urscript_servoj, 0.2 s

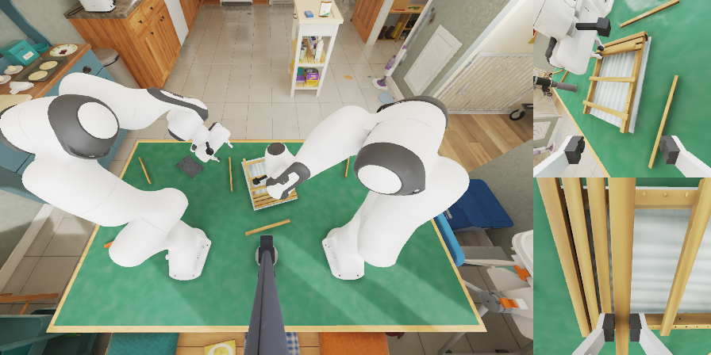R joints 65 9 -15 152 1 20 -57, 338 -42 855, 2 -2 -100, 96 28 2, 15. L joints -62 13 65 141 42 59 -8, 464 215 941, -29 -71 -64, -41 70 -58, 80. Head 0 60. Camera -93 0 1656, 50 0 -87, 0 -100 0
servoj([1.1418, 0.1495, -0.2691, 2.6489, 0.0219, 0.3528, -1.0025]) # right
rq_move(208) # right
servoj([-1.0764, 0.2346, 1.1413, 2.4629, 0.7295, 1.0237, -0.1309]) # left
rq_move(1) # left
set_head([-0.0012, 1.0479])

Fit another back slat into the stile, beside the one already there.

servoj([1.1909, 0.2111, -0.2992, 2.6384, 0.0970, 0.3213, -1.0485]) # right
rq_move(218) # right
servoj([-1.0272, 0.1352, 1.1428, 2.5423, 0.6513, 0.8754, -0.1157]) # left
set_head([-0.0023, 1.0488])
